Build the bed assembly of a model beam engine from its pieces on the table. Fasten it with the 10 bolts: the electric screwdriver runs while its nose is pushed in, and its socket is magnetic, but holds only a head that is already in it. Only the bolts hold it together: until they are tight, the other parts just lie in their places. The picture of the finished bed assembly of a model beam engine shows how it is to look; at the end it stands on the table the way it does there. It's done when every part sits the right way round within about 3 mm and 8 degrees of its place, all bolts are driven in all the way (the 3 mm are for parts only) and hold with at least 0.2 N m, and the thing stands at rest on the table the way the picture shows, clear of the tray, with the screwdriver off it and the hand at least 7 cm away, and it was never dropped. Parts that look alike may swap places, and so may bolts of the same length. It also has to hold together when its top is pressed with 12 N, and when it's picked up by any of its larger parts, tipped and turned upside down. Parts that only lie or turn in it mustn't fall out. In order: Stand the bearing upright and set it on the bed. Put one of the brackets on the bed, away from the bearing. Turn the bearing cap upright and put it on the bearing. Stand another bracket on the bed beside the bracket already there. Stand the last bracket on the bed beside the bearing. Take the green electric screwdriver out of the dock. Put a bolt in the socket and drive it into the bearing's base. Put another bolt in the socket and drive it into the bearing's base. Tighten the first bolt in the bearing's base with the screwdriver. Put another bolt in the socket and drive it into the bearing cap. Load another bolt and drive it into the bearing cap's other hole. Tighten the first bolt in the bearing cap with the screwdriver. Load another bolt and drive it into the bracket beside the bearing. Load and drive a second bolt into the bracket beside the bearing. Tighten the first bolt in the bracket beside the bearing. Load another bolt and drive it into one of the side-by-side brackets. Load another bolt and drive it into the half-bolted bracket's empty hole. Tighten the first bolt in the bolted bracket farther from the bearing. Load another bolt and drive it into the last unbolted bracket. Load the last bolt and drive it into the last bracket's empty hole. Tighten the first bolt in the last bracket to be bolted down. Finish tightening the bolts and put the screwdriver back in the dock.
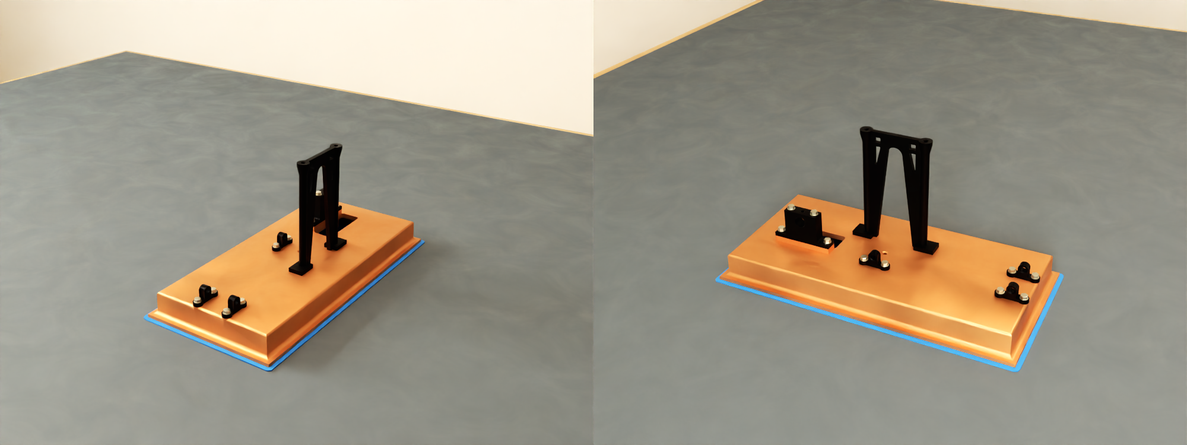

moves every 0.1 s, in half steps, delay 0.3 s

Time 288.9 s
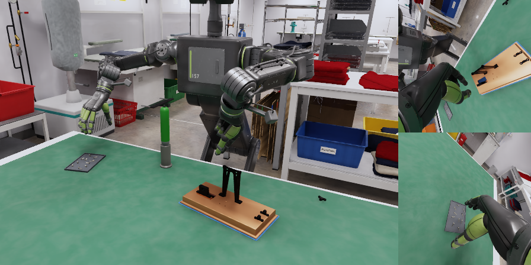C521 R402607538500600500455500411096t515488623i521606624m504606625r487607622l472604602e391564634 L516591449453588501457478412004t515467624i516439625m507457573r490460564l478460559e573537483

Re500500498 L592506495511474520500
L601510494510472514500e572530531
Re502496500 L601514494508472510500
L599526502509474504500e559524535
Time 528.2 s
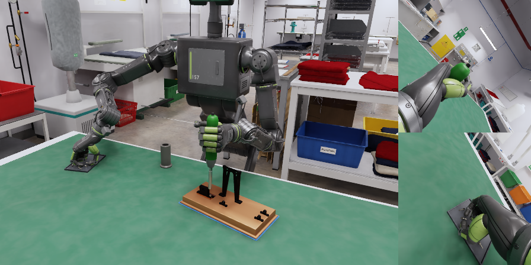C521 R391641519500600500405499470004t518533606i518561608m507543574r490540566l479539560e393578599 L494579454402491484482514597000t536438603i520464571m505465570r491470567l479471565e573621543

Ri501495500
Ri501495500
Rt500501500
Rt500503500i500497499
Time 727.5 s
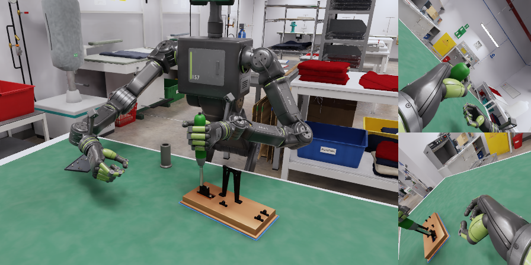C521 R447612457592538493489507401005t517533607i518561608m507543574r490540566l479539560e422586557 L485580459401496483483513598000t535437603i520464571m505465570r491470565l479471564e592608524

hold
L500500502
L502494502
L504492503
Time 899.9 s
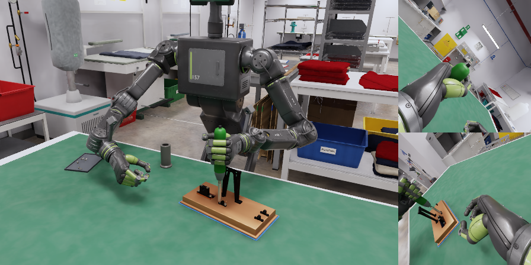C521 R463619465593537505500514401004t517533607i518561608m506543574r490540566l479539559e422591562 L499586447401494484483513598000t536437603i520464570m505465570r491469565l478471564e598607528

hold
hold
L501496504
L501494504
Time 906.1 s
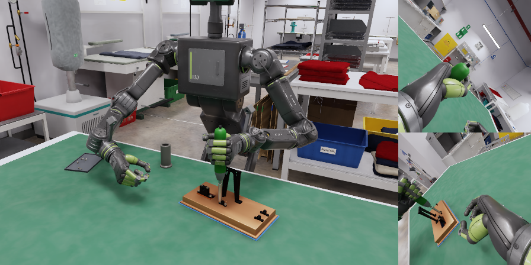C521 R463619465593537505500514401004t517533607i518561608m506543574r490540566l479539559e422591562 L499586447401495484483512598000t536437603i520464570m505465570r491469565l479471564e598606527

hold
L500500502m501490484l499490484
hold
Lr498487489
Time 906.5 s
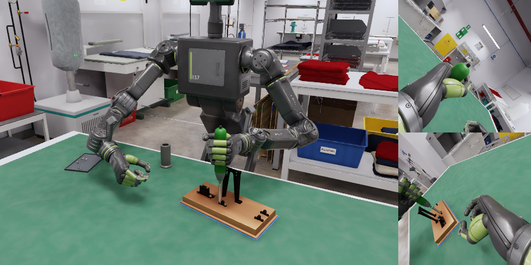C521 R463619465593537505500514401004t517533607i518561608m506543574r490540566l479539559e422591562 L500586447402494484483512598000t536437603i520464570m505465570r491469565l479471564e598606527

hold
Ll500490484
hold
Lm500490485
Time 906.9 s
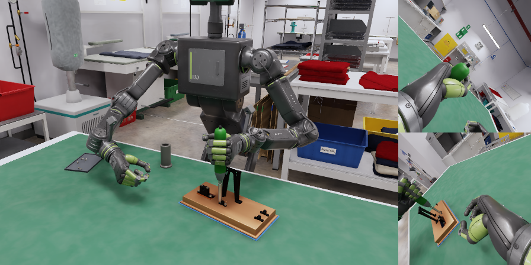C521 R462619465593537505500514401004t517533607i518561608m506543574r490540566l479539559e422591562 L499586447401494484483512598000t536437603i520464570m506465570r491469565l478471564e598606527

L502496502
L502494502
Lr498487488
hold
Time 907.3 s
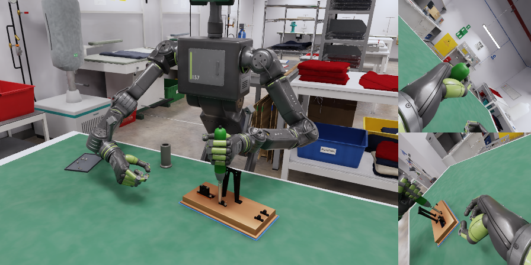C521 R462619465593537505500514401004t517533607i518561608m506543574r490540566l479539559e422591562 L499586447401495484483512598000t536437603i520464570m506465570r491469565l478471564e598606527

L500496502
L500500502
Lm500490484
hold
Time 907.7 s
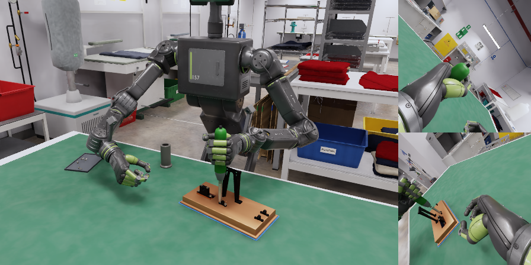C521 R463619465593537505500514401004t517533607i518561608m506543574r490540566l479539559e422591562 L500585447402494484483512598000t536437603i520464570m506465570r491470565l478471564e598606527

L500500502r499487489
hold
hold
Ll501490484
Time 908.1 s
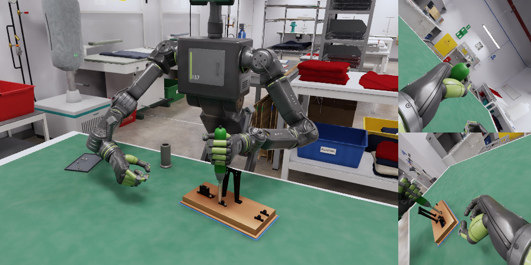C521 R462619465593537505500514401004t517533607i518561608m506543574r490540566l479539559e422591562 L499586447402494484483512598000t536437603i520464570m506465570r491470565l478471564e598606527

hold
L502498502
L502494502m499490484
hold
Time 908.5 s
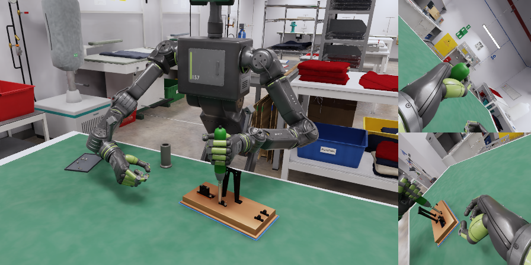C521 R463619465593537505500514401004t517533607i518561608m506543574r490540566l479539559e422591562 L499586447401495484483512598000t536437603i520464570m506465570r491469565l479471564e598606527

hold
L502496502i502492487
L502498502l500490484
L500500502
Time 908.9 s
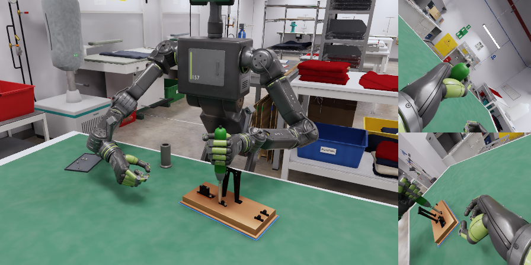C521 R463619465593537505500514401004t517533607i518561608m506543574r490540566l479539559e422591562 L500586447402494484483512598000t536437603i520464570m505465570r491469565l479471564e598606527

Lm500490485
hold
hold
Li501492487
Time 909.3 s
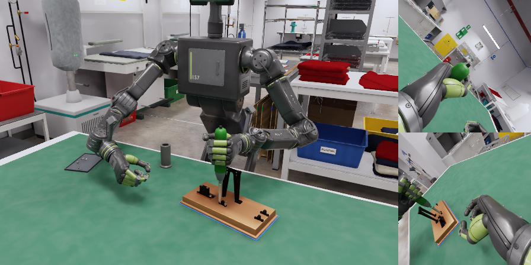C521 R463619465593537505500514401004t517533607i518561608m506543574r490540566l479539559e422591562 L500586447402494484483512598000t536437603i520464570m505465570r491469565l479471564e598607527

hold
hold
hold
L502496500
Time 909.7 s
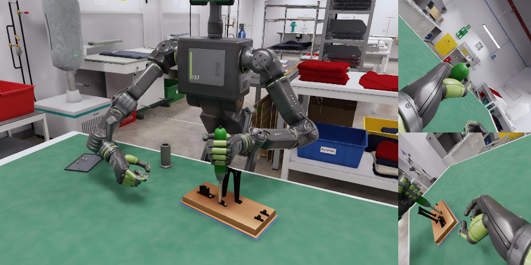C521 R462619465593537505500514401004t517533607i518561608m506543574r490540566l479539559e422591562 L499586447402494484483512598000t536437603i520464570m505465570r491469565l479471564e598606527

L502494500m500491484l499490484
hold
hold
L502498502l500490484
L502500502i501491487
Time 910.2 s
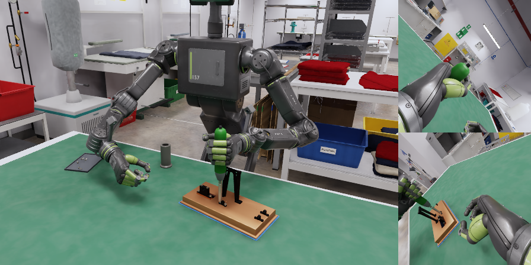C521 R462619465593537505500514401004t517533607i518561608m506543574r490540566l479539559e422591562 L500586447402494483483512598000t536437603i520464570m505465570r491469565l478471564e598606527

hold
L500500502m501490485
hold
Lr498487489
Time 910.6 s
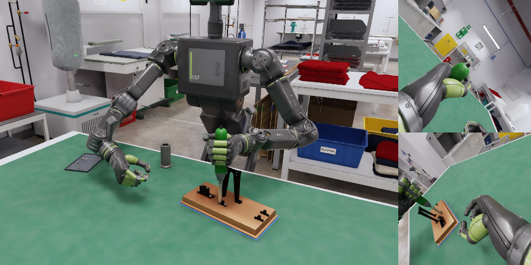C521 R463619465593537505500514401004t517533607i518561608m506543574r490540566l479539559e422591562 L500586447402494484483512598000t536437603i520464570m505465570r491469565l478471564e598607527

hold
hold
hold
Lm500491484
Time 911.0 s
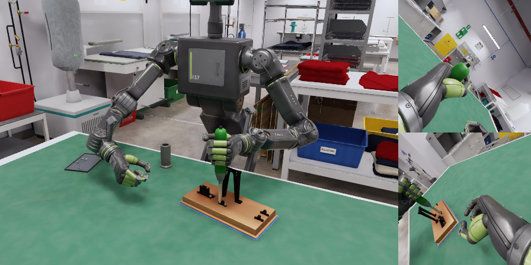C521 R462619465593537505500514401004t517533607i518561608m506543574r490540566l479539559e422591562 L500586447402494484483512598000t536437603i520464570m506465570r491469565l478471564e598606527

L498500502
L496500501
L496502501
L498504502m500490485r498487488
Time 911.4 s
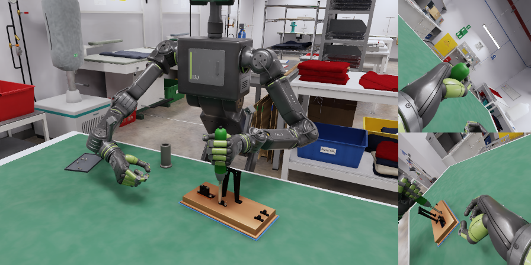C521 R462619465593537505500514401004t517533607i518561608m506543574r490540566l479539559e422591562 L500586447402494484483512598000t536437603i520464570m506465570r491469565l478471564e598606527

hold
L497502504
L499504504
L500504502
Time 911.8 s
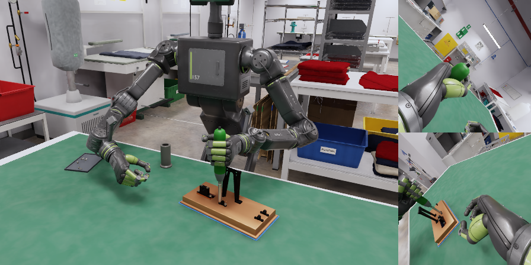C521 R463619465593537505500514401004t517533607i518561608m506543574r490540566l479539559e422591562 L499586447401495483483512598000t536437603i520464570m506466569r491469565l478471564e598606527

Lm499489486
Lr499487488
L502504502
Lm500489487l501490483
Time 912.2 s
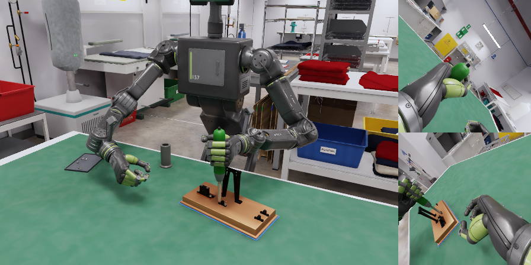C521 R462619465593537505500514401004t517533607i518561608m506543574r490540566l479539559e422591562 L499587447401495484483512598000t536437603i520464570m506466569r491469565l478471564e598607527

hold
hold
hold
hold
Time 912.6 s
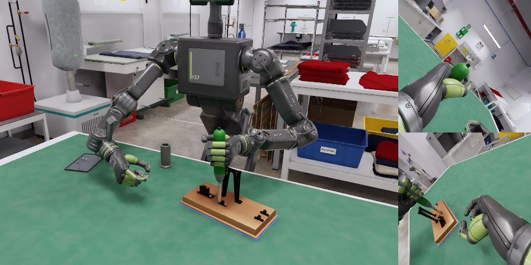C521 R462619465593537505500514401004t517533607i518561608m506543574r490540566l479539559e422591562 L499587447401495483483512598000t536437603i520464570m505466570r491469565l479471564e598607527

hold
Li500492487l500490484
hold
hold
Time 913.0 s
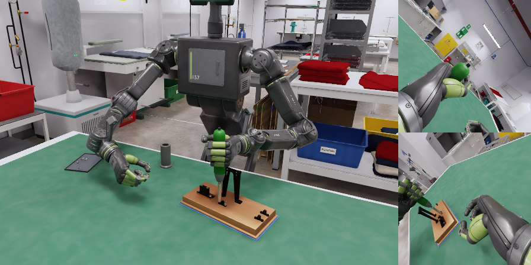C521 R463619465593537505500514401004t517533607i518561608m506543574r490540566l479539559e422591562 L499587447401495483483512598000t536437603i520464570m505465571r491469565l479471564e598607527

L500504502
Li501492487
hold
Lm500490485
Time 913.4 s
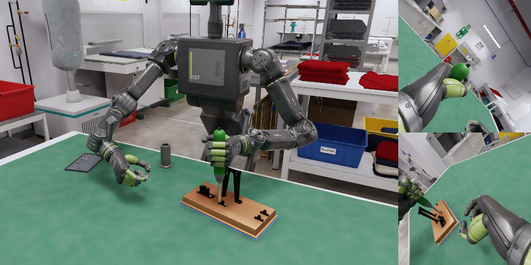C521 R463619465593537505500514401004t517533607i518561608m506543574r490540566l479539559e422591562 L499587447401495483483512598000t535437603i519464570m505465571r491469565l479471564e597607527

hold
Ll499490484
hold
L500504502r498487489
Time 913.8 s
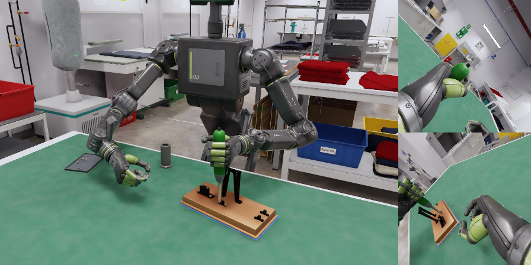C521 R462619465593537505500514401004t517533607i518561608m506543574r490540566l479539559e422591562 L499587447401495483483512598000t535437603i520464570m505465571r491469565l479471564e597607527

hold
Ll500490484
hold
hold
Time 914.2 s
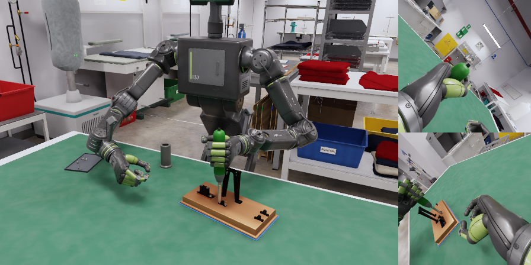C521 R463619465593537505500514401004t517533607i518561608m506543574r490540566l479539559e422591562 L499587447401495483483512598000t535437603i520464570m505465571r491469565l478471564e597607527

L502504500i501492487
hold
hold
Lm500491484
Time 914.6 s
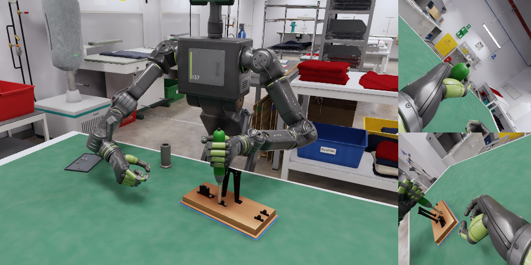C521 R462619465593537505500514401004t517533607i518561608m506543574r490540566l479539559e422591562 L499587447401495484483512598000t535437603i520464570m505465571r491469565l478471564e597607527

hold
L500504502
hold
L500504500
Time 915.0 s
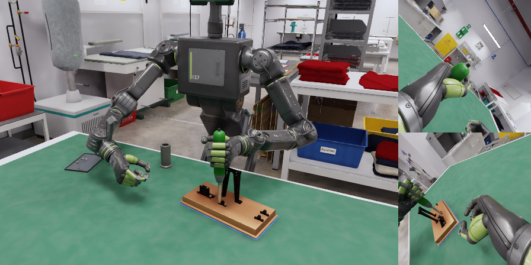C521 R462619465593537505500514401004t517533607i518561608m506543574r490540566l479539559e422591562 L499588447401495484483512598000t535437603i520464570m505465570r491469565l478471564e597607527

Lm499490486r499487488
hold
hold
hold
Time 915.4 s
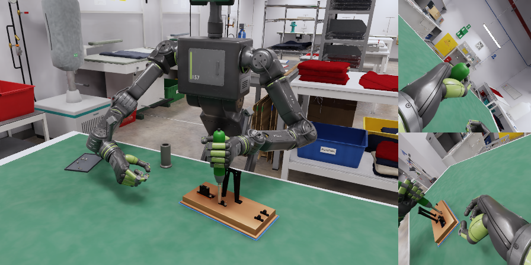C521 R463619465593537505500514401004t517533607i518561608m506543574r490540566l479539559e422591562 L499588447401495484483512598000t535437603i520464570m506466569r491469565l478471564e597607528

L500502502
Lm500489486
L500504502
Lm500489487l501490484
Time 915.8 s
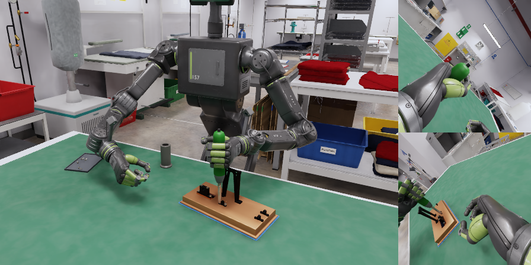C521 R462619465593537505500514401004t517533607i518561608m506543574r490540566l479539559e422591562 L499588447401495483483512598000t535437603i520464570m505466569r491469565l478471564e597607527

Li502492486
Lr498488488
L500504500
hold
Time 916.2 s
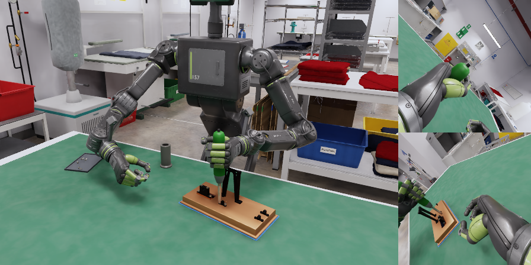C521 R463619465593537505500514401004t517533607i518561608m506543574r490540566l479539559e422591562 L499588447402496483483512598000t535437603i520464570m505466570r491469566l479471564e597607528

Li501492486l500490484
hold
hold
hold
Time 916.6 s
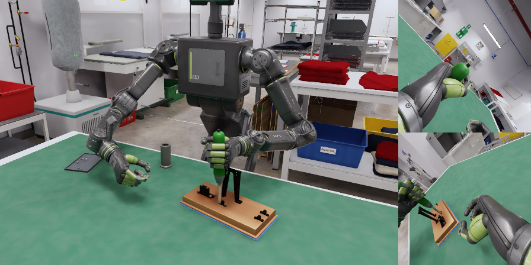C521 R463619465593537505500514401004t517533607i518561608m506543574r490540566l479539559e422591562 L499588447401496483483512598000t536437603i520464570m506466570r491469565l479471564e597607528

hold
hold
hold
Li501492486l499491484
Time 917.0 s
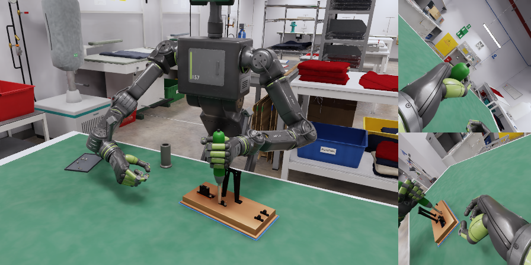C521 R462619465593537505500514401004t517533607i518561608m506543574r490540566l479539559e422591562 L499588447401496483483512598000t536437603i520464570m506466570r491469565l479471564e597607528

Lm500489487
L500500500
L500498500
L502496502l500490484
L502496502
hold
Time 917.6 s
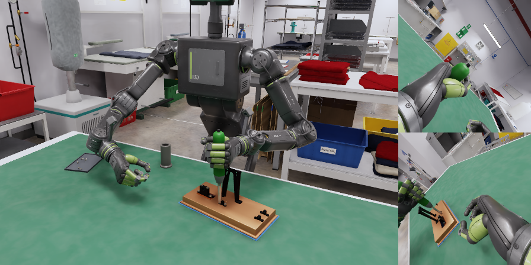C521 R463619465593537505500514401004t517533607i518561608m506543574r490540566l479539559e422591562 L499588447401496483483512598000t536437603i520464570m506466570r491469565l478471564e597607527

Lm499489488
L500502502
L500504500r499488488
L500504502l500490484
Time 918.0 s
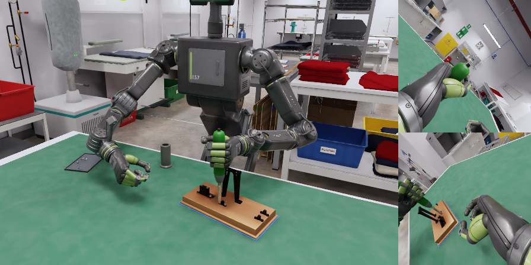C521 R463619465593537505500514401004t517533607i518561608m506543574r490540566l479539559e422591562 L499587447402495483483512598000t536437603i520464570m506466570r491469565l478471564e597607527

L500506502m500490486
hold
hold
L502502500
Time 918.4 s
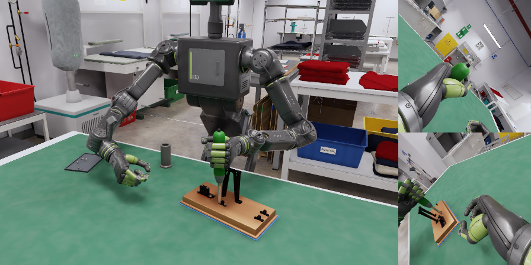C521 R462619465593537505500514401004t517533607i518561608m506543574r490540566l479539559e422591562 L499588447402495483482512598000t536437603i520464570m505465571r491469565l478471564e597608528

Ll501490484
Lm500490485
hold
hold
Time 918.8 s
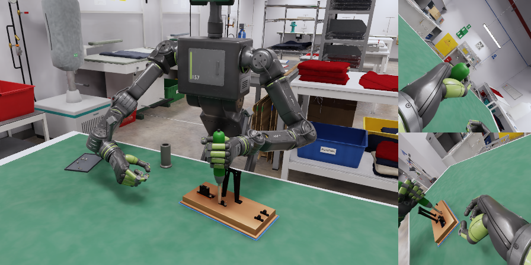C521 R462619465593537505500514401004t517533607i518561608m506543574r490540566l479539559e422591562 L499588447401495483483512598000t536437603i520464570m505465571r491469565l478471564e597607528

Lm500490485
Ll500490484
L504498501i500492486
L506494501
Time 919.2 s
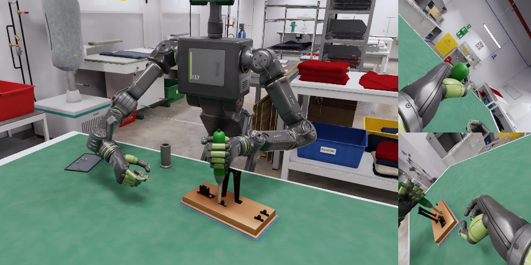C521 R462619465593537505500514401004t517533607i518561608m506543574r490540566l479539559e422591562 L499588447401495483483512598000t536437603i520464570m505465571r491469565l479471564e597607528

L506492501
L506492503m500491485
L506490503i501492486
L504488503
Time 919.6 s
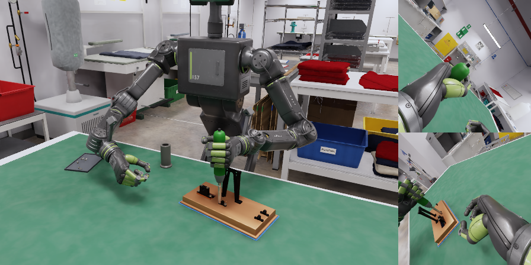C521 R462619465593537505500514401004t517533607i518561608m506543574r490540566l479539559e422591562 L499587447402495483483512598000t535437603i519464570m505465571r491469565l479471564e597607528

L502484502
L502480502
L502478502m500490485
L504482501r498487488
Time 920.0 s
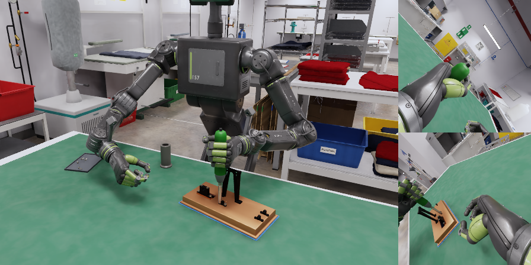C521 R462620465593537505500515401004t517533607i518561608m506543574r490540566l479539559e422591562 L500587446402493483483511598000t535437603i520464570m505465570r491469565l479471564e597607528

L511488496l499491484
L518492491
L516498493m500490485
L507504497l500490484
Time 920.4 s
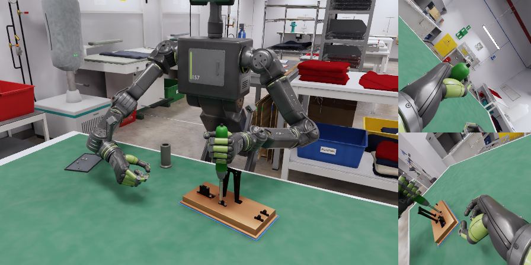C521 R463620465593537505500515401004t517533607i518561608m506543574r490540566l479539559e422591562 L501583446402494484483512598000t535437603i520464570m505465570r491469565l479471564e600605526

L502502500
L500498502
hold
Ll501490484
